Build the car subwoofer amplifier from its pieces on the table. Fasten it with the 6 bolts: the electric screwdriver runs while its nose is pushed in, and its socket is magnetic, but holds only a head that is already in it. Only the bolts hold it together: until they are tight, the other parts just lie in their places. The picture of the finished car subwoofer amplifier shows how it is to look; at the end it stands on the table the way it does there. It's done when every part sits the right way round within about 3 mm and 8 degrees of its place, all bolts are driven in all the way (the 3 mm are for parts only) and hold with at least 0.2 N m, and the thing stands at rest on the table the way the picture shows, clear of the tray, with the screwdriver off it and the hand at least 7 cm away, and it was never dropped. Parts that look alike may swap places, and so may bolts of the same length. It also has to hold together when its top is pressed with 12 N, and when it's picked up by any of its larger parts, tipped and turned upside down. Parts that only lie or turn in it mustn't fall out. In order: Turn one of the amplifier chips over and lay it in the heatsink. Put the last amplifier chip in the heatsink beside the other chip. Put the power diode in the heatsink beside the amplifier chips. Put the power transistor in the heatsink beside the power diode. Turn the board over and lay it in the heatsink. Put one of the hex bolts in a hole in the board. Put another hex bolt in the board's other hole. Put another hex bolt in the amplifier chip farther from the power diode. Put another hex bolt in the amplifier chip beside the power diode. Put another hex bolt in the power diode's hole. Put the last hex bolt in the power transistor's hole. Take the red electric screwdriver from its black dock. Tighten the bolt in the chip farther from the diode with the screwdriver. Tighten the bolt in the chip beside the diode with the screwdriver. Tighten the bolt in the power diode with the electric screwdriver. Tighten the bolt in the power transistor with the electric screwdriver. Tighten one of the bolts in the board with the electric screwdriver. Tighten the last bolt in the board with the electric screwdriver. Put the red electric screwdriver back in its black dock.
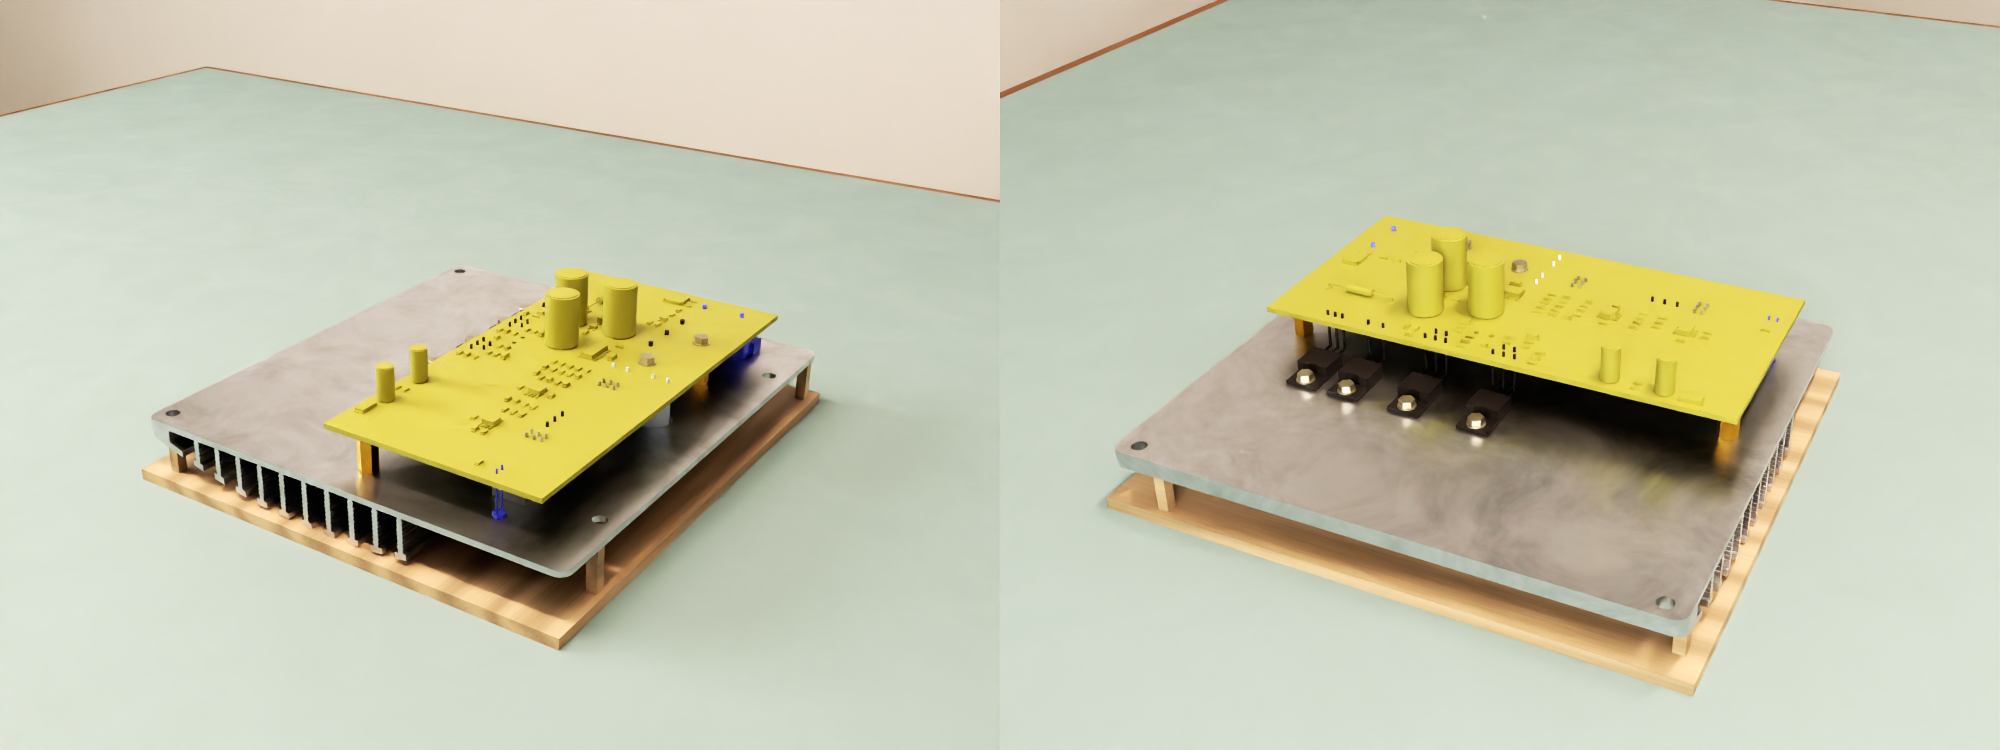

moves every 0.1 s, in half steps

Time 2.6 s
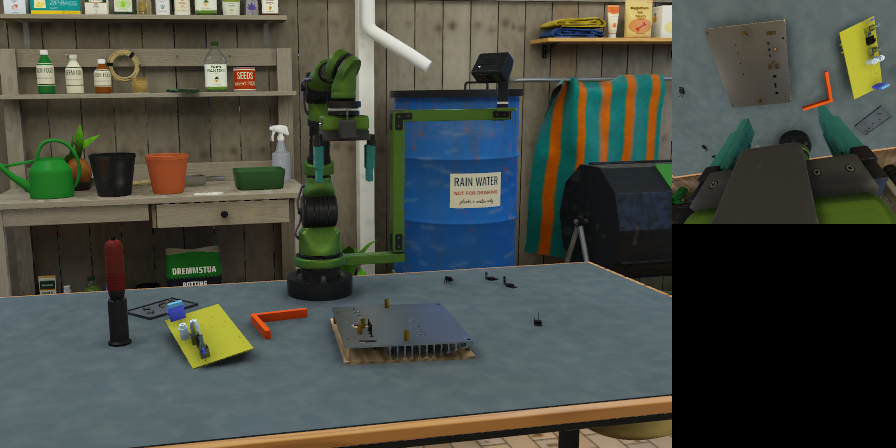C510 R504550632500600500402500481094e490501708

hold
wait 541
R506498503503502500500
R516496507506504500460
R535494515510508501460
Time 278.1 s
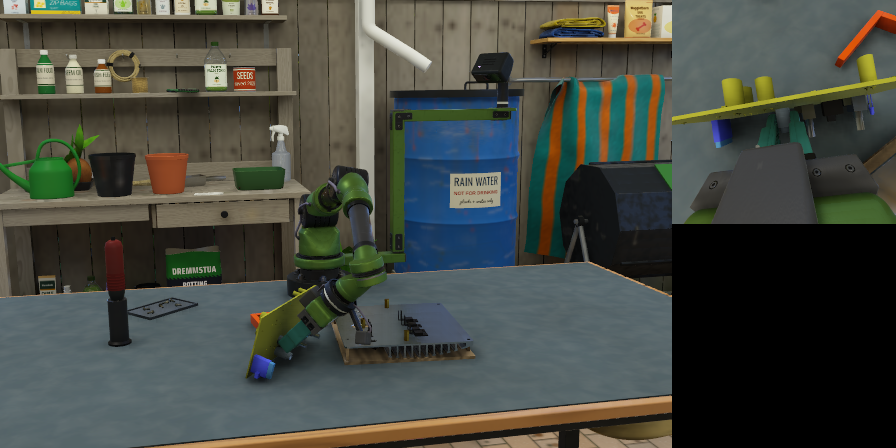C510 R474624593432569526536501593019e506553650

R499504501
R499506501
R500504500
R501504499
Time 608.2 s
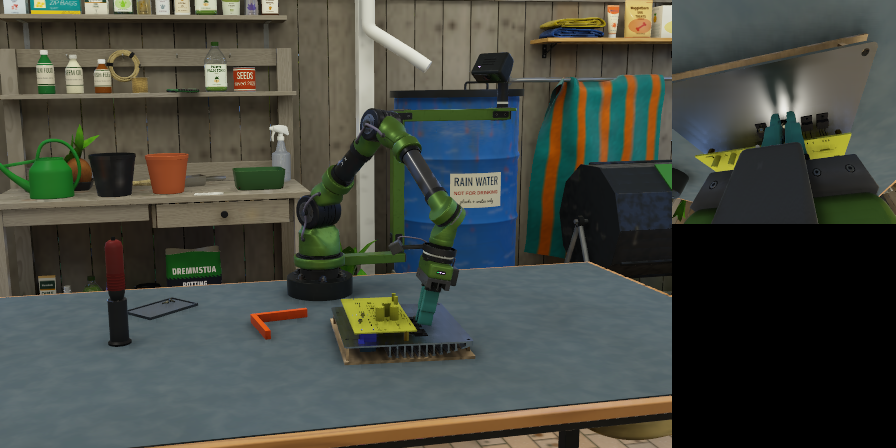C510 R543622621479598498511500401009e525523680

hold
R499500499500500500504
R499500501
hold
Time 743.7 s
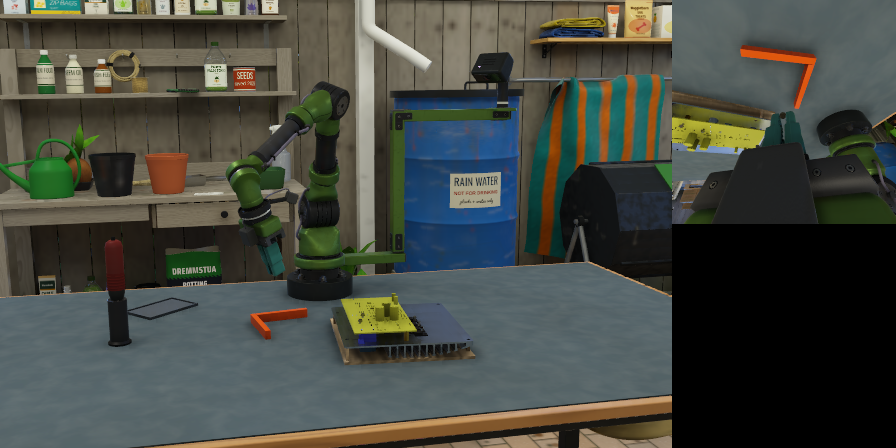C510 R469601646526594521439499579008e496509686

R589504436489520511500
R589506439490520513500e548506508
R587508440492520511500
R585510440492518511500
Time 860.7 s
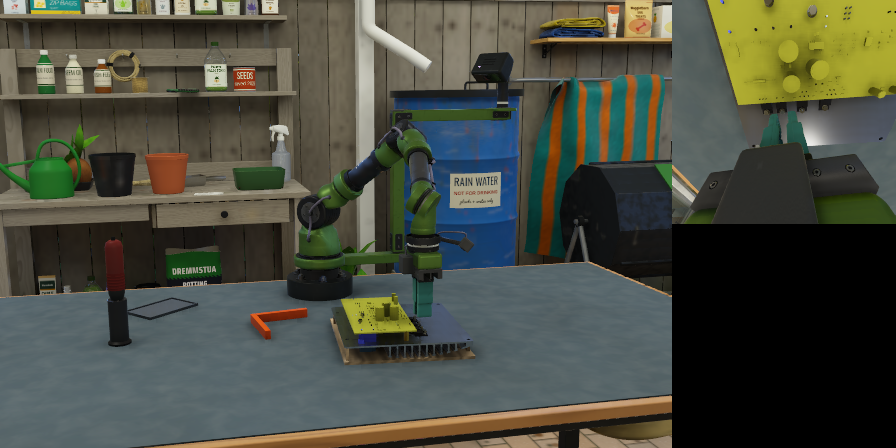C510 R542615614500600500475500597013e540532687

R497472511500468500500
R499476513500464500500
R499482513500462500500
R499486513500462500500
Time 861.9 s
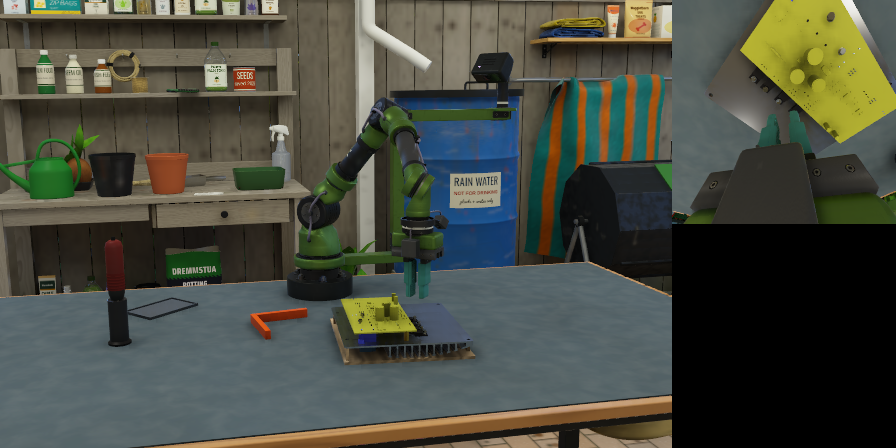C510 R540608624500600500411500546018e530519693

R499508516500464500500
R497510514500462500500
R499514516500462500500
R500516514500464500500
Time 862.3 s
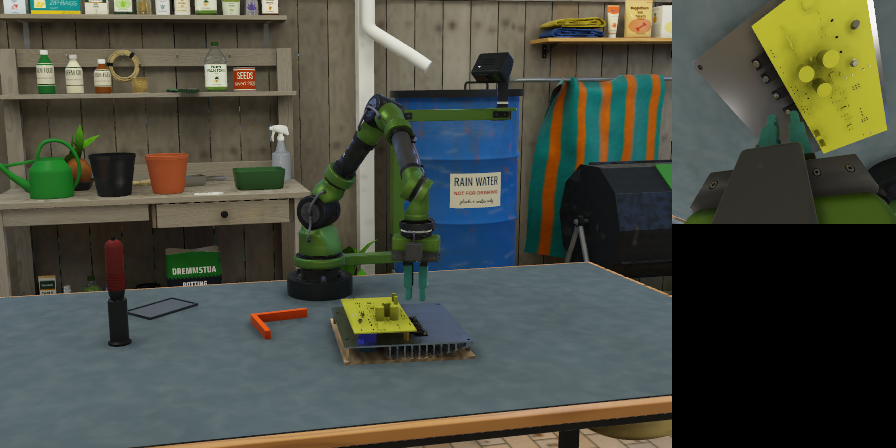C510 R540611627500600500402500519018e527517694

R500520514500464500500
R499524513500466500500
R499528510500472500500
R500526506500478500500
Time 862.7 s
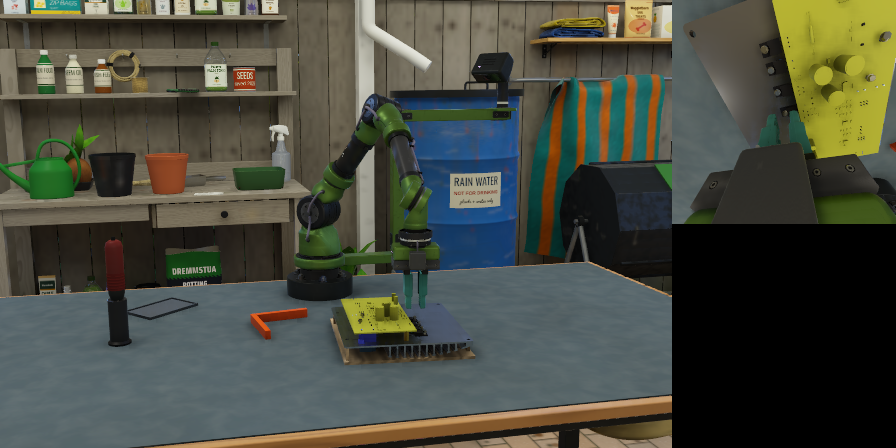C510 R540617629500600500400500495018e526516693

R500522503500484500500
R500516500500492500500
hold
hold
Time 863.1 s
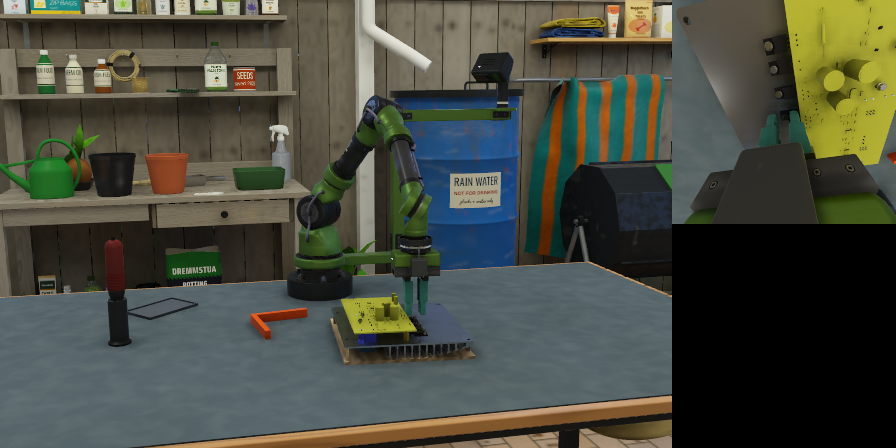C510 R540619630500600500401500490018e526517692

R499500499500500500500
hold
R500500500
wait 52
R500504503
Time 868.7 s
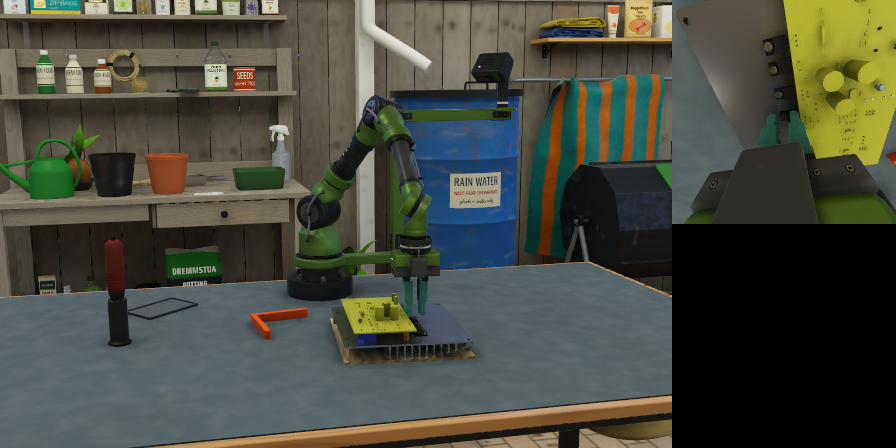C510 R540619630500600500401500490018e526517692

R500506503
R500508500
R500508500
R500508500
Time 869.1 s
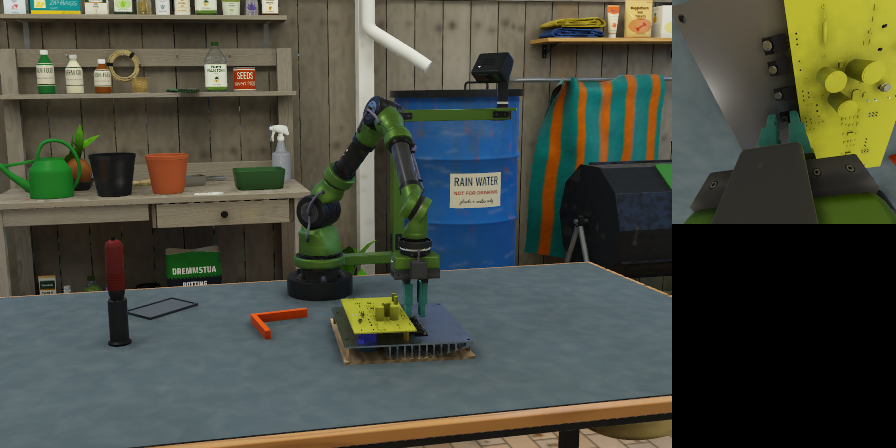C510 R540621630500600500401500490018e527518692

hold
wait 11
R500500500500500500492
hold
hold
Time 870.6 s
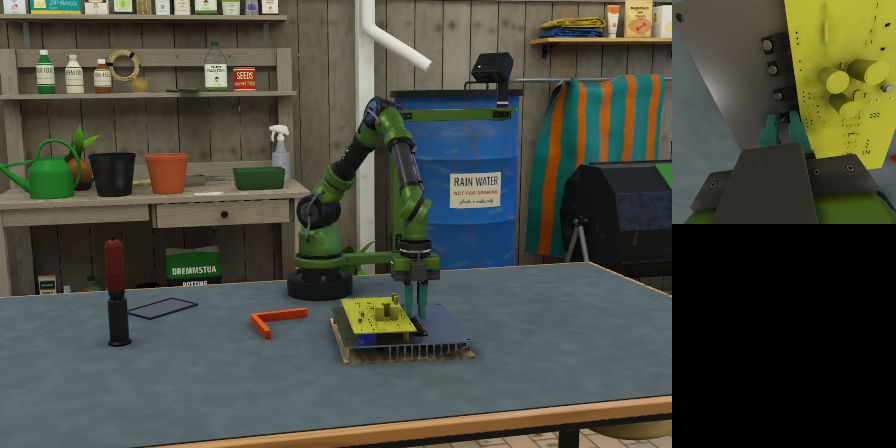C510 R540621630500600500401500490018e527518691

hold
hold
hold
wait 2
R501500499
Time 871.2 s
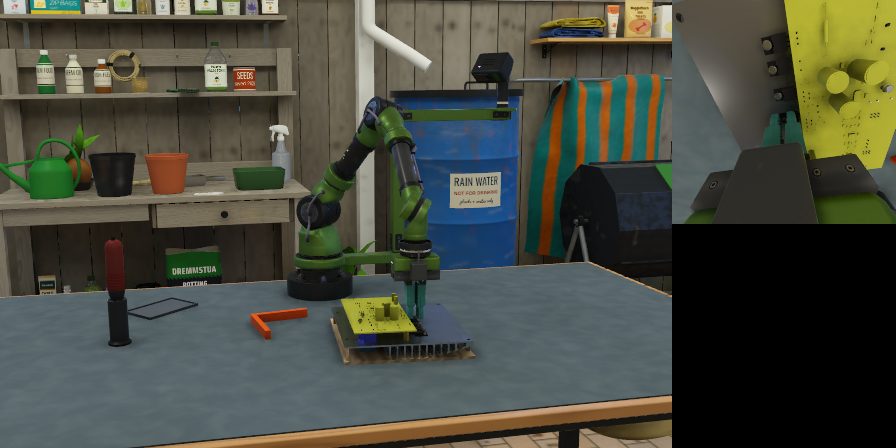C510 R540621630500600500401500490010e527518691

R503500500
R503500500
hold
R501500501
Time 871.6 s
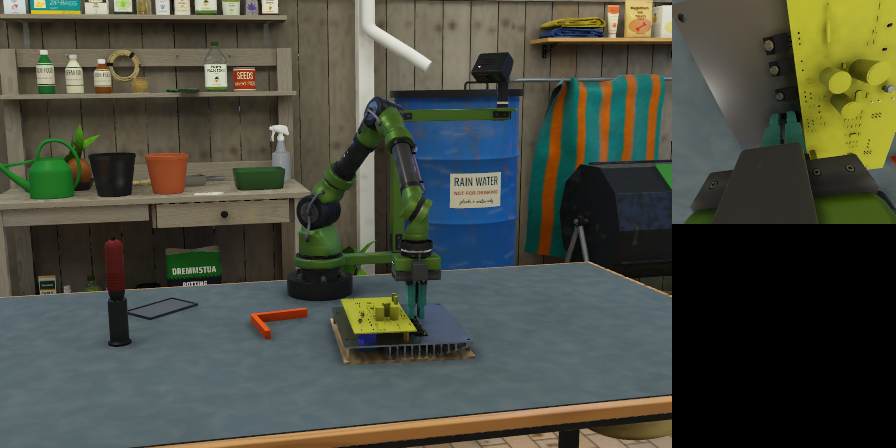C510 R540621630500600500401500490010e527518691

R501500501
R501500501500500500503
R499500499
hold
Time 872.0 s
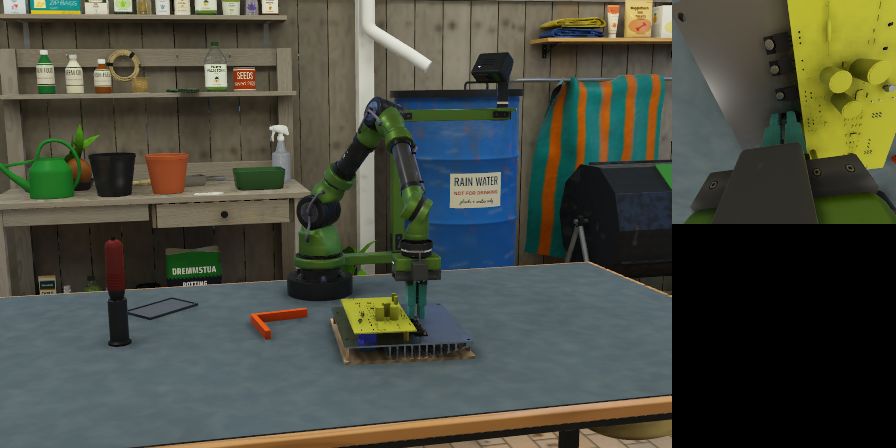C510 R540621630500600500401500490010e527518691

hold
hold
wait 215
R499496501500498500500
R497490500
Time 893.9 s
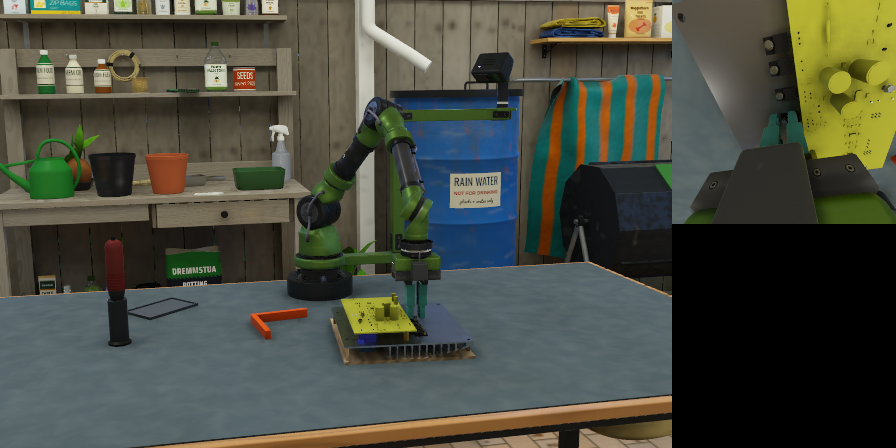C510 R540621630500600500401500489013e527518691

R497478497500496500500
R496466496500490500500
R491456494500482500500
R486448492500476500500e477482511
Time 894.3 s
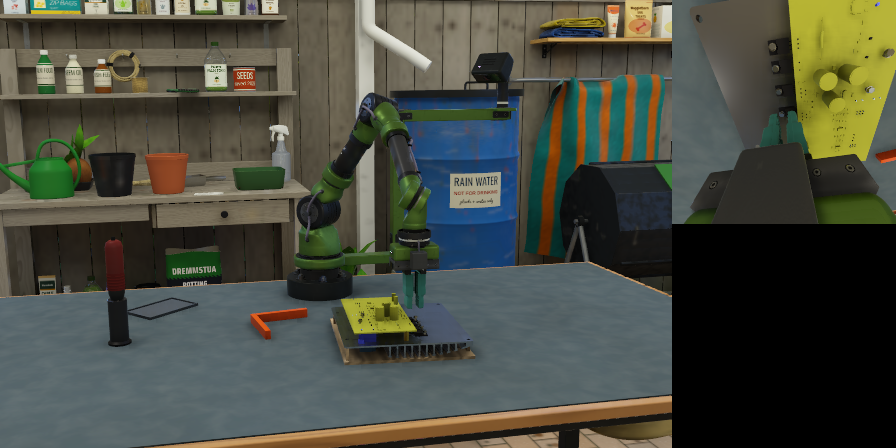C510 R539614629500600500402500482013e524515693

R483446489500470500505
R479454485500466500500
R473466482500464500500
R470474479500464500500
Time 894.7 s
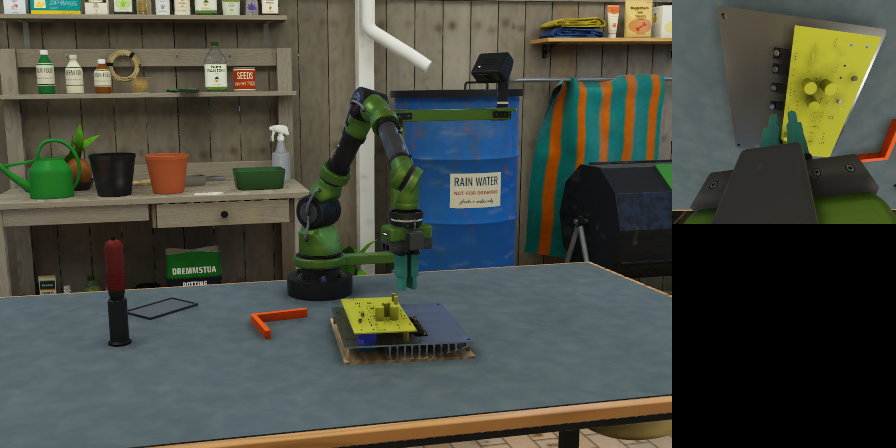C510 R534604626500600500409500458017e518512694

R469480478500464500500
R467486476500464500500
R466492478500464500500
R466498478500462500500
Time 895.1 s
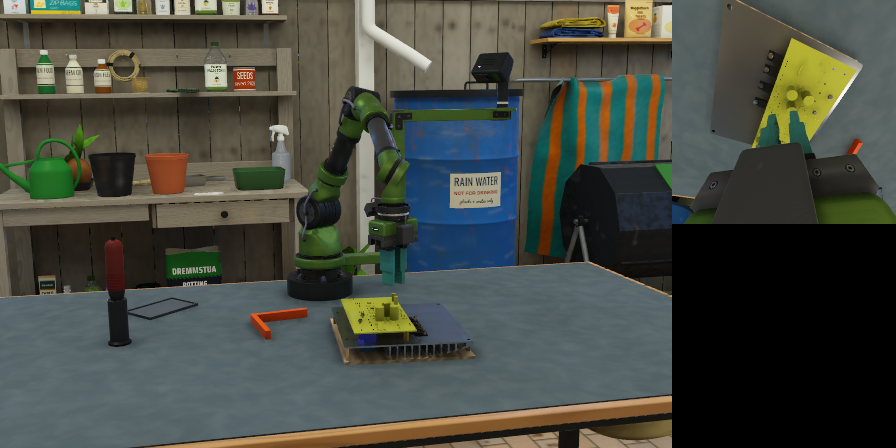C510 R527601621500600500424500435018e514511691

R467502476500464500500
R469506475500464500500
R469508475500464500500
R469512478500464500500
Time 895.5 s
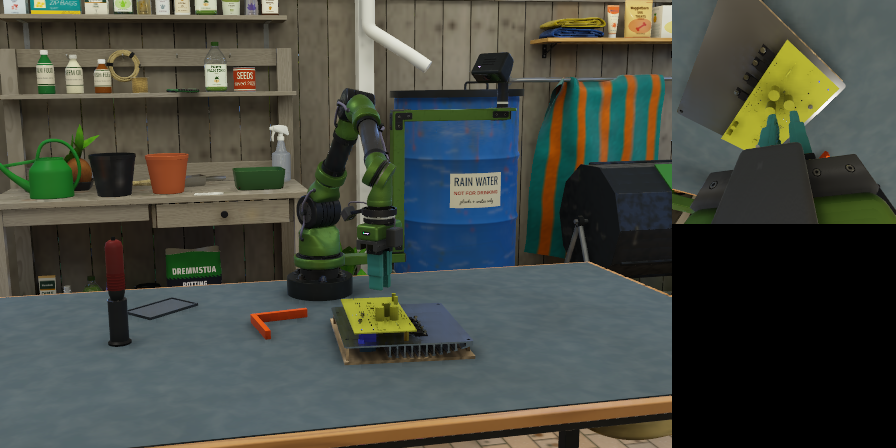C510 R520602616500600500445500417018e511513686

R470514479499464501500
R470518479499464501500
R473522479500464500500
R476528482500466500500
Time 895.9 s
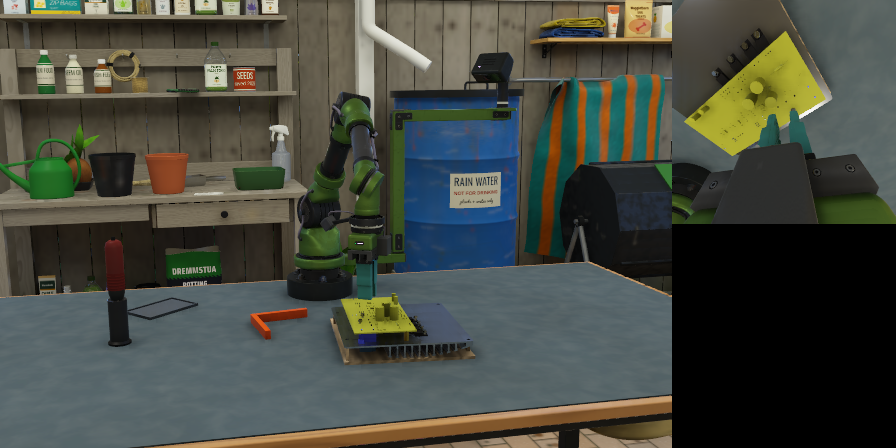C510 R513606611500600500470500405018e508515681

R480532486500468500500e498514479
R487534490500474500500
R493528493500482500500
R496520499500490500500
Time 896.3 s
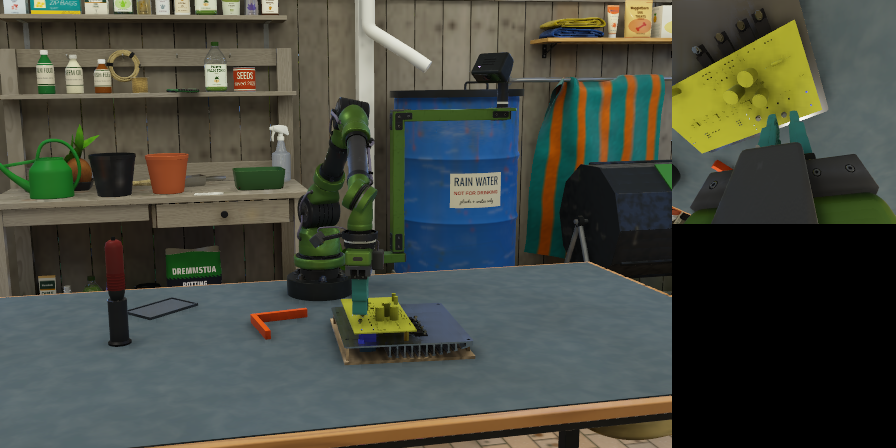C510 R510613609500600501489501401018e508518676

R497512503
R499506501500498500500
R500502500
hold
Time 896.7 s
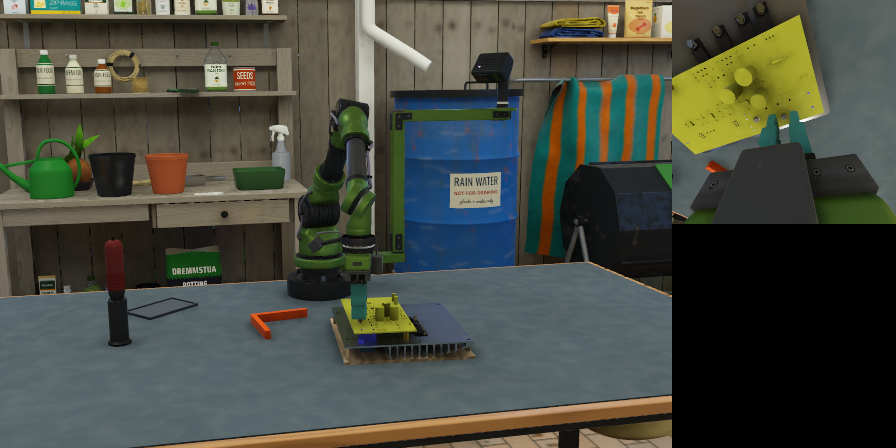C510 R510615609500600501492501400018e508518676

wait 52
R500502500
R501504501
R501508501
R501508501
